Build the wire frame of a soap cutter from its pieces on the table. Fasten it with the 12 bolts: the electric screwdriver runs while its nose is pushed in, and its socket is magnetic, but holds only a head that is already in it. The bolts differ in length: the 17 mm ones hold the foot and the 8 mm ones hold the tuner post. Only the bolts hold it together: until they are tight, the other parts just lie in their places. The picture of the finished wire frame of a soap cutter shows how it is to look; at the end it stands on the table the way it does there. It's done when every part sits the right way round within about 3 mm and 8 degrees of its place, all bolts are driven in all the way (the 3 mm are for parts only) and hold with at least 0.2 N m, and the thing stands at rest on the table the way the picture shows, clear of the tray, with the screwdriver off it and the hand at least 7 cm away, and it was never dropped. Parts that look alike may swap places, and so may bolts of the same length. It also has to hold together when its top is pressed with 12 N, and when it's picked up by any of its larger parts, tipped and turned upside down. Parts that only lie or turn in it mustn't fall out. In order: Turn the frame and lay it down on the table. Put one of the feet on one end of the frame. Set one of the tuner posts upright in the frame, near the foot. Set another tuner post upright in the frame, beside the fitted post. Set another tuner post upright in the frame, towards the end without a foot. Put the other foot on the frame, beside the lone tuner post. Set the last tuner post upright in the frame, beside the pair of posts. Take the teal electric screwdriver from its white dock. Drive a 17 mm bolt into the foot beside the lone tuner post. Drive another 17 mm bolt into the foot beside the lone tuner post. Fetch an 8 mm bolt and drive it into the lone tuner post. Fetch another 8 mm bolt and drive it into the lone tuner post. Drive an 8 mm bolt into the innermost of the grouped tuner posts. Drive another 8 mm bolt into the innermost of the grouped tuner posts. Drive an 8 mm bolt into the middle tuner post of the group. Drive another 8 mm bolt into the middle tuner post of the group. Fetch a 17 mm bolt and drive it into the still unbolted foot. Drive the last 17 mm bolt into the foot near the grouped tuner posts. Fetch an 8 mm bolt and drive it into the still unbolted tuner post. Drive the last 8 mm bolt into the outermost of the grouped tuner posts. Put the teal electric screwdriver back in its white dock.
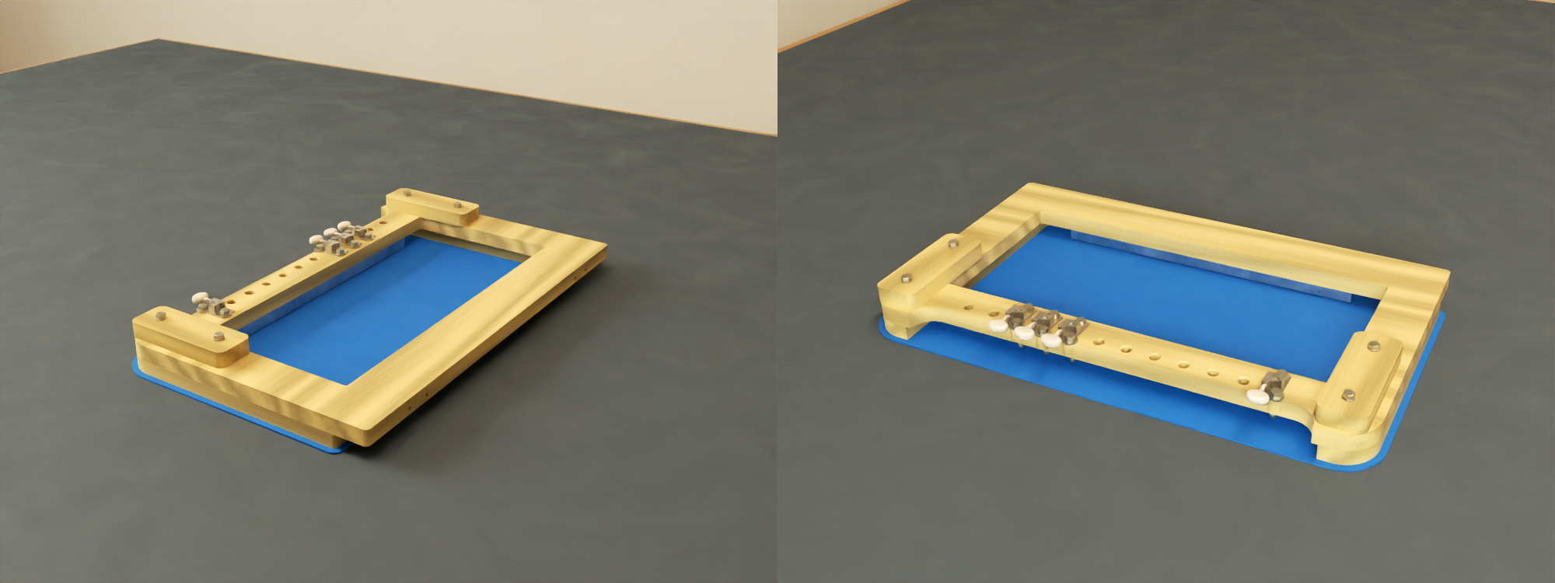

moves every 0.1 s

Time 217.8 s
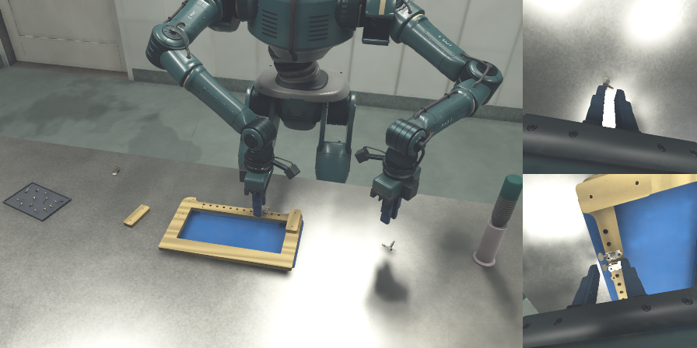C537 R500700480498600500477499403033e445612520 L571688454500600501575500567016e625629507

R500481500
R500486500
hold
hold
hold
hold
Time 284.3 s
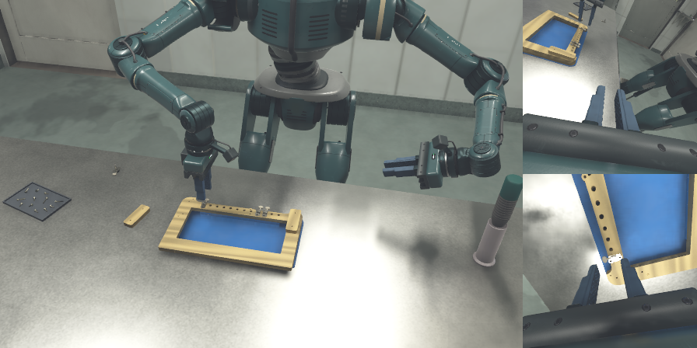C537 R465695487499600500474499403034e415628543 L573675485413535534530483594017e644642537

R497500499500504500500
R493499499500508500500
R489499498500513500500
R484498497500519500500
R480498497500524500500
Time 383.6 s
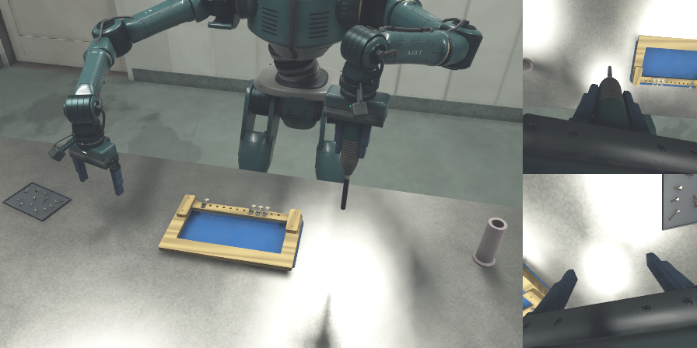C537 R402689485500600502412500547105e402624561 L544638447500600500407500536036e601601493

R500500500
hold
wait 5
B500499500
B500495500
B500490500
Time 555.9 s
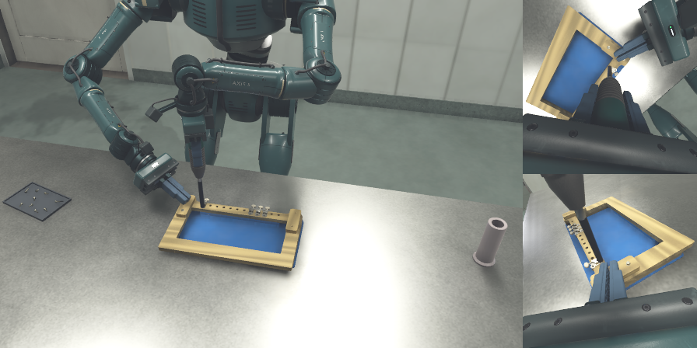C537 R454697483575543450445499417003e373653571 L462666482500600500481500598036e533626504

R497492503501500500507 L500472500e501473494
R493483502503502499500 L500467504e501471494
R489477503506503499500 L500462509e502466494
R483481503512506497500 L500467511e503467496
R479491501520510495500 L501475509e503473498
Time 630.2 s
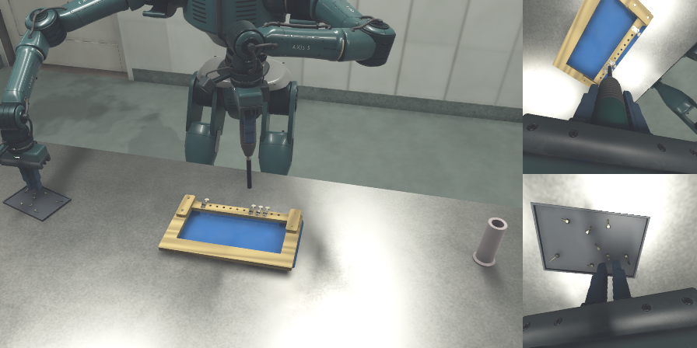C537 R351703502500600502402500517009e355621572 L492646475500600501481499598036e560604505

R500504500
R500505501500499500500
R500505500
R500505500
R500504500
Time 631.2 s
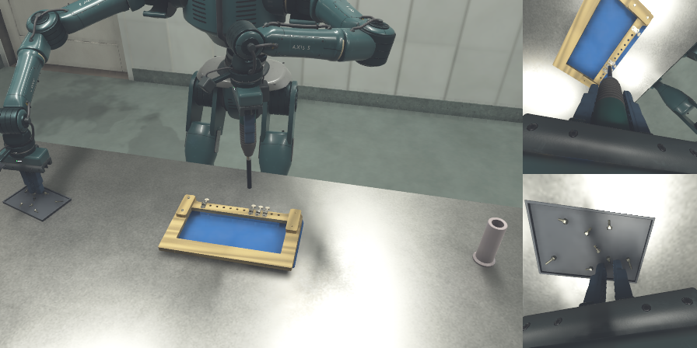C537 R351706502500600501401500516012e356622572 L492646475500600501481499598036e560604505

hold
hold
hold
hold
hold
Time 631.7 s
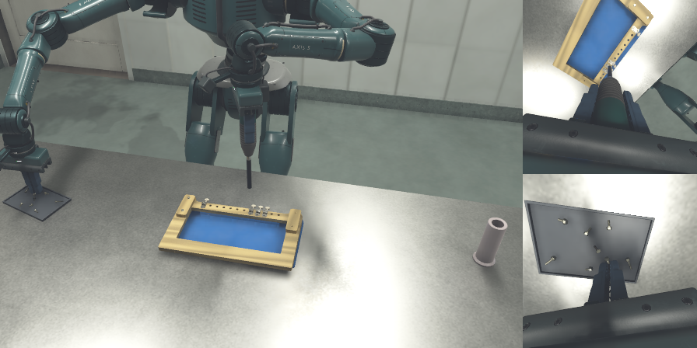C537 R351706502500600501401500516004e356622572 L492646475500600501481499598036e560604505

R500500498
R500501497
R500501498
R499501500
R499501500500500500495
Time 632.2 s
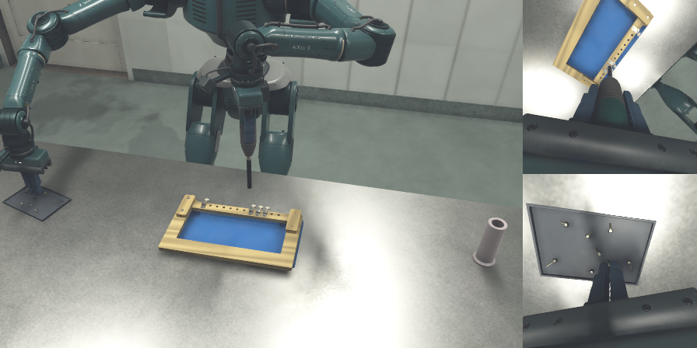C537 R351707501500600501401500516004e356622571 L492646475500600501481499598036e560604505

hold
hold
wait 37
R499497501
R499490501
R505479499499499499500
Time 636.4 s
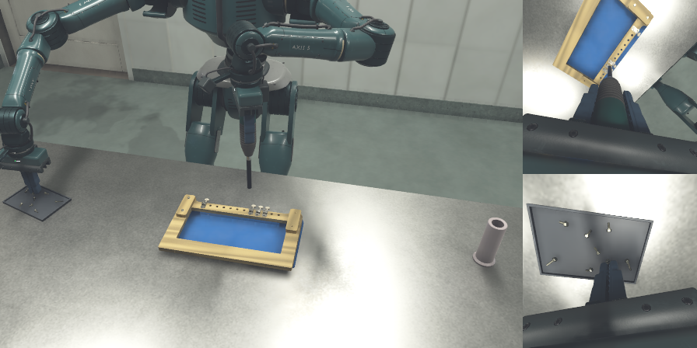C537 R350705501500600501401500516002e356621571 L492646475500600501481499598036e560604505

R515470497498496497500
R529474495495493493500
R544487493493490490500
R552496491491488489500
R554498490490487489500
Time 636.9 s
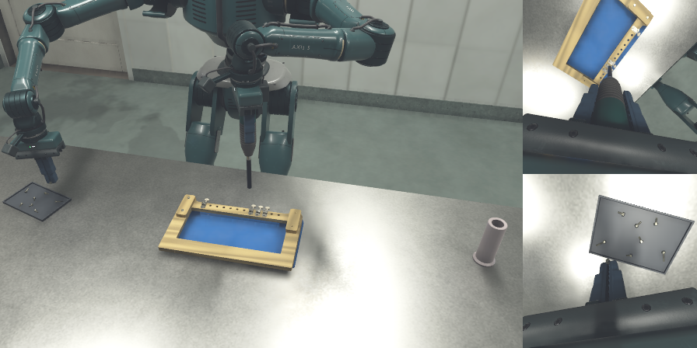C537 R368695498513599492401513501002e353619576 L492646475500600501481499598036e560604505

R553499491489487489500
R554498490488487489500e501505500
R554498491488488490500
R554497491488488490500
R554498491487488490500
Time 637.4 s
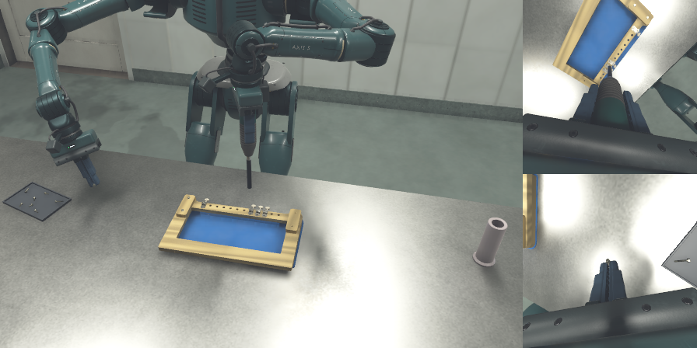C537 R398693494535591478408529473002e354623576 L492646475500600501481499598036e560605505

R553498492486489491500
R553497492486489492500
R552496492486489492500
R553496491485490492500 L500499500500499500500
R552497492484491492500e511515490 L500499500500496500500
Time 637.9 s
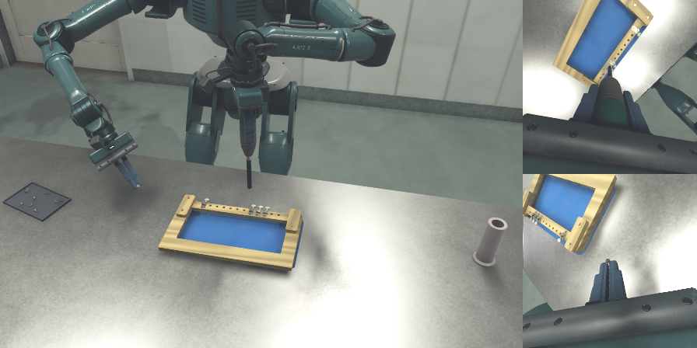C537 R426692490554576465421532447002e359630572 L492646475500600501481499598036e560605505

R553497492484491493500 L500499500500491500500
R552496492484491493500 L500499500500486500500
R551496492483492493500 L500499500500480500500
R550496491483493494500 L500499500500474500500
R551496492483494494500 L500499500500470500500
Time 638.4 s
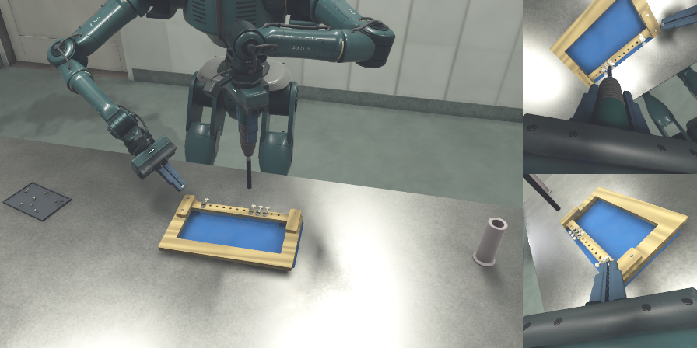C537 R452690487569557455434523429002e368641566 L492646475500600501456499590036e560605505

R551497492482494494500 L500499500500468500500
R551497492482494494500 L500499500500468500500
R551496492483495495500 L500499500500470500500
R548497489486497496500 L500499500500475500500
R544498485490498497500 L500499500500480500500
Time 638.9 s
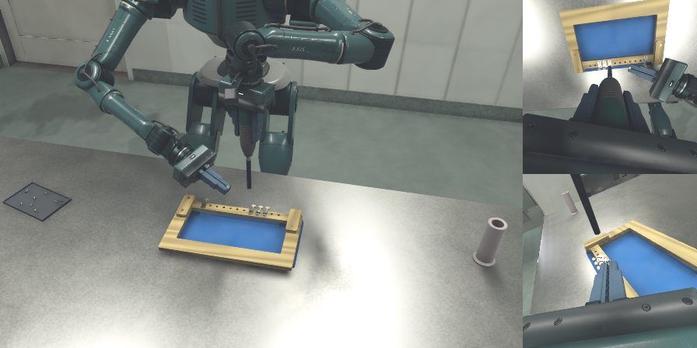C537 R483688482579532448444504417002e386655561 L493646475500600500412500548036e559606505

R534499485494499498500 L500501500500487500500
R522500488 L500504500500494500500
R511500493499500500500 L500504500500498500500
hold
R501499500
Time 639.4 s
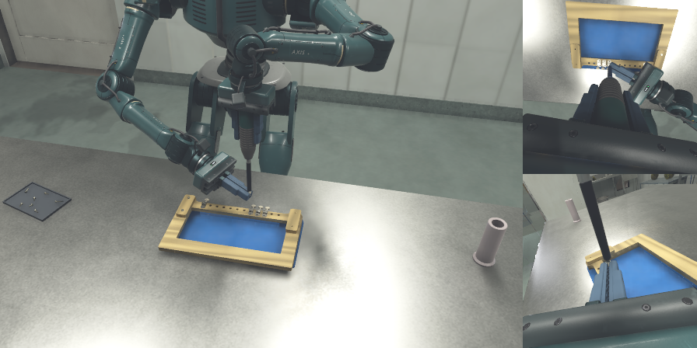C537 R493688477580528447445500417002e398659558 L493648475500600500407500537036e559607505

hold
hold
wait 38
L501499501
L501500501
L500502501
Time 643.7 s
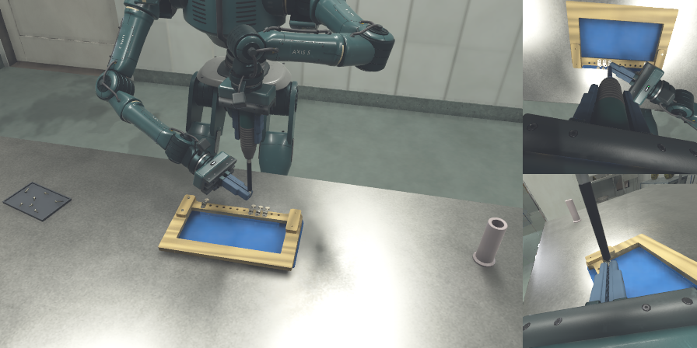C537 R493688477580528447445500416002e398659558 L493648475500600500407500537036e560607505

L500502500
L500501500
L500500500
L500500500
L500501500
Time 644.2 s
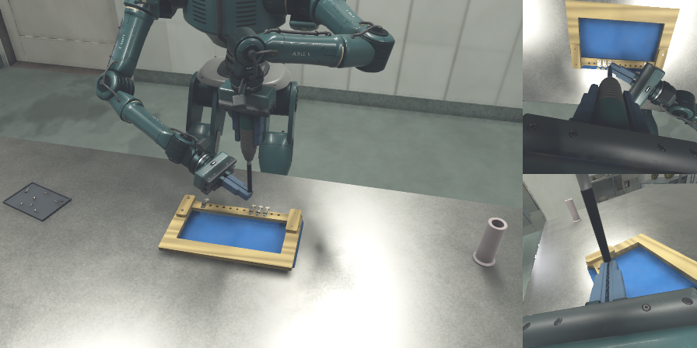C537 R493688477580528447445500417002e398659558 L493649475500600500407500537036e560608505

hold
hold
hold
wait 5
Le495520501
hold
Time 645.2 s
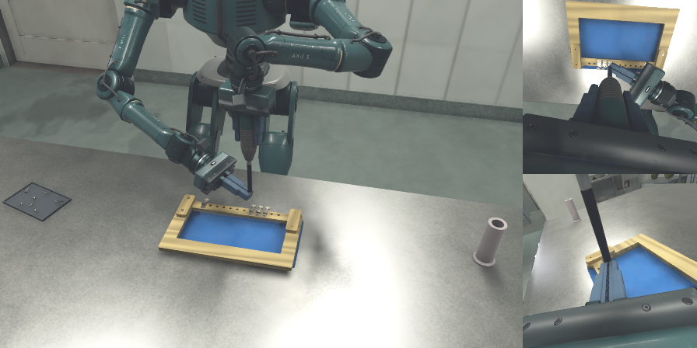C537 R494688477580528447445500417002e398659558 L493649475500600500407500537036e559611505

hold
hold
hold
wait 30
L500500501500504500500
L500500501500509500500
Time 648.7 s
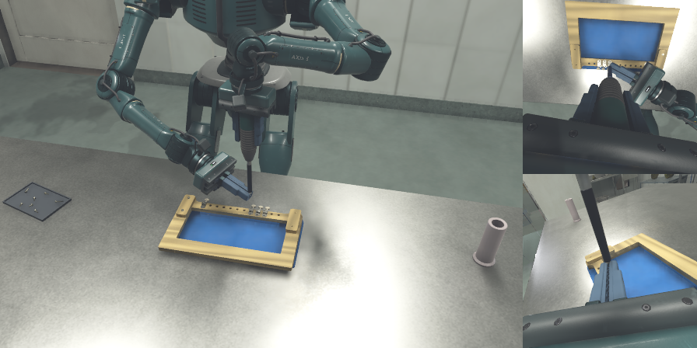C537 R494688477580528447445500416002e398659558 L493649475500600500408500539036e559613505

L500500500500514500500
L500500500500517500500
L500500500500519500500
L500499500500519500500
L500499500500518500500
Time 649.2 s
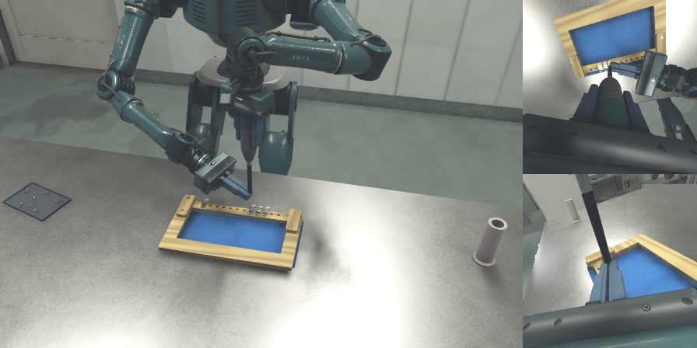C537 R494688477580528447445500417002e398659558 L493649475500600500422500563036e559613505

L500499500500518500500
L500499500500519500500
L500499500500518500500
L499500500500518500500
L499500501500518500500
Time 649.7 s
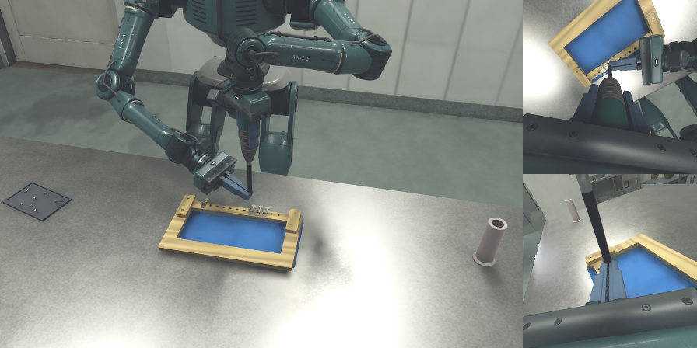C537 R494688477580528447445500417002e398659559 L493649475500600501451499587036e559613505

L500499501500518500500
L500499500500518500500
L500500500500516500500
L500500500500512500500
L500499500500507500500
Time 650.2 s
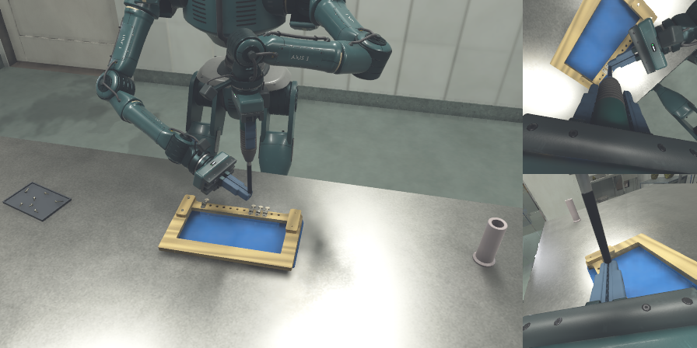C537 R493688477580528447445500417001e398659559 L493649475500600501478499598036e559612505

hold
hold
hold
Le494518501
hold
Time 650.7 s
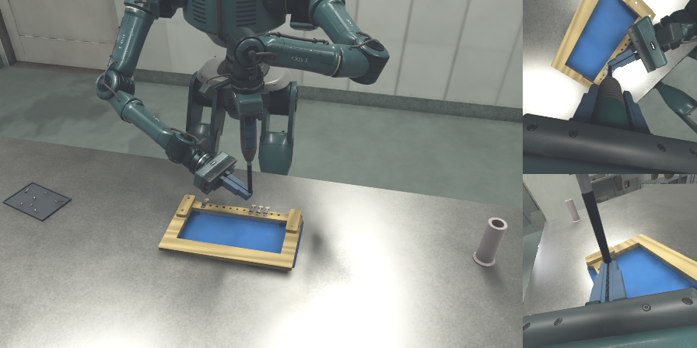C537 R494687477580528447445500417002e398659558 L493649475500600501482499598036e558615505

hold
hold
hold
hold
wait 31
R500500500500500500514
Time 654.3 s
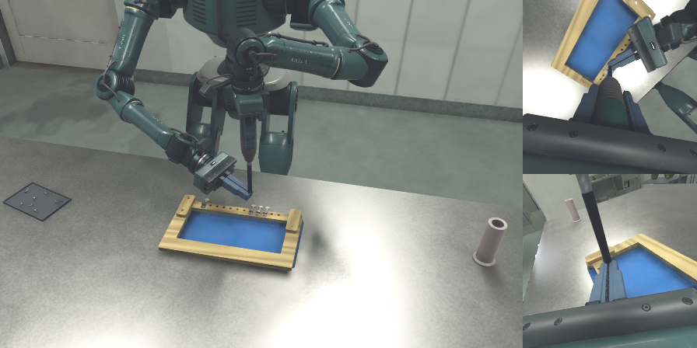C537 R493688477580528447445500417002e398659558 L493649475500600501482499598036e557617506

R500500500500500500508
hold
hold
hold
L500497500e501496500
R499500501500500500535
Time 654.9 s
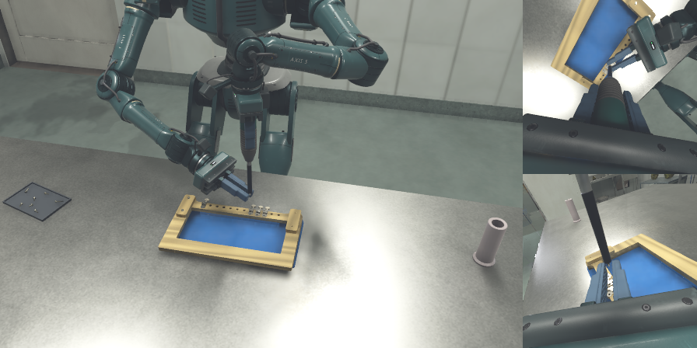C537 R493688476580528447445500417009e398659558 L493649475500600501482499598036e557616506

R496500503 L500497501
R492501506
R487500509
R485500511 L500500500e501496499
R488500509 L500506500
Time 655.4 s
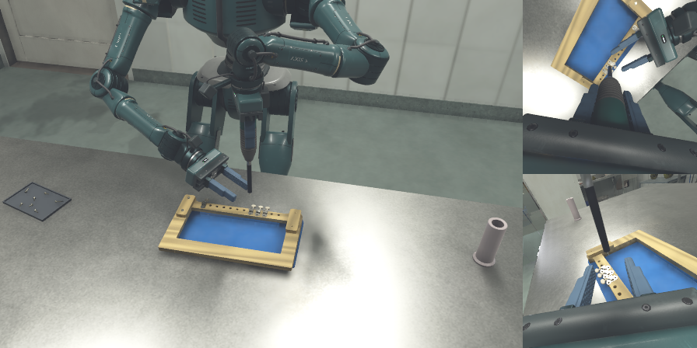C537 R488688481580528447445500417044e393659562 L492649475500600501482499598036e558615506

R492499505 L500512499e503498501
Re496498501 L499519499e504499501
L499523499
L499522500
L500516500
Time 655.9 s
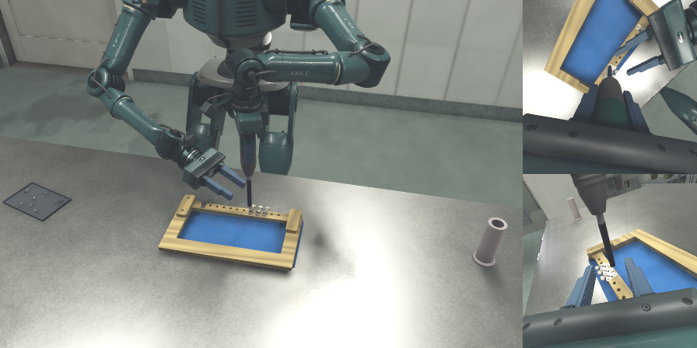C537 R486688481580528447445500416044e390658562 L492660475500600501482499598036e559617506

L500509500
L500503500
L500502501
L500502501
hold
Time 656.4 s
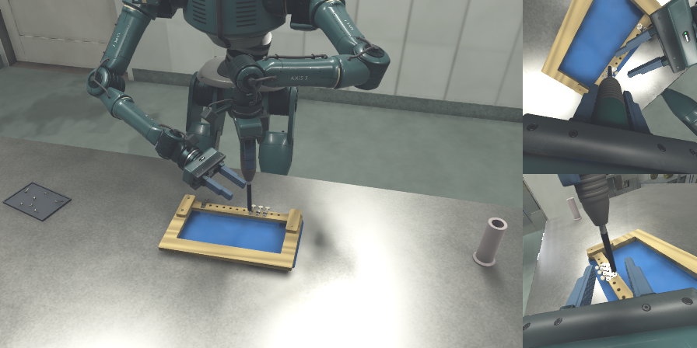C537 R486688481580528447445500417044e390658562 L492663475500600501482499598036e559619507

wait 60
L500500500
L500501500
L500501500
L500501500
hold
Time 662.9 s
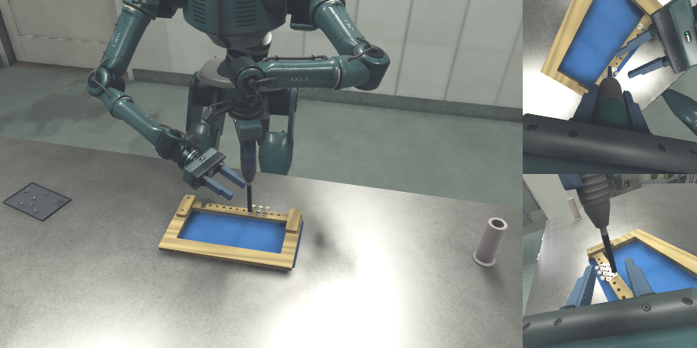C537 R486688481580528447445500417044e390658562 L492664475500600501482499598036e559619507

L500500501
L500501501
hold
L500501500
hold
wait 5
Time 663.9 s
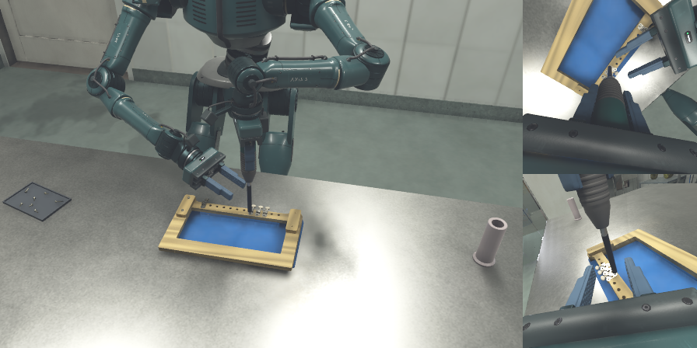C537 R486688481580528447445500417044e390658563 L492664475500600500482500598036e559619507

Le496516503
hold
hold
L500497500
hold
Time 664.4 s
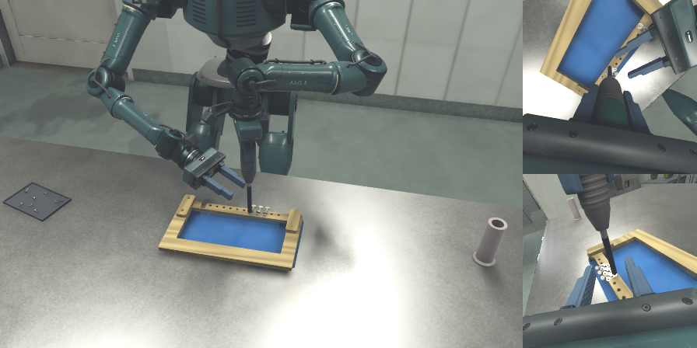C537 R486687481580528447445500417044e390658562 L492665475500600501482499598036e558624508

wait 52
L500499500
L500500500
L500501500
L500501500
L500501500
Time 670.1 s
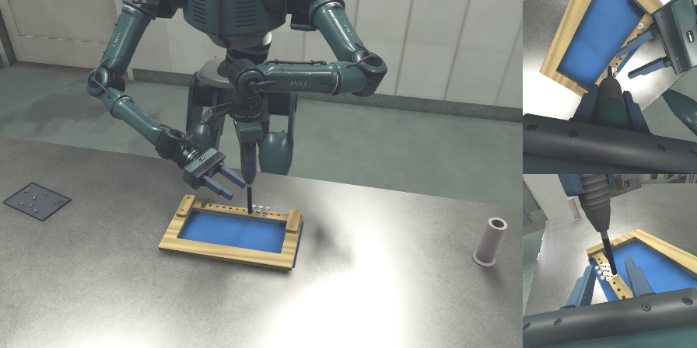C537 R486687481580528447445500417044e390658562 L492665475500600501482499598036e558624508

hold
L500501500
hold
hold
L500500500
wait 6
Le495513503
hold
hold
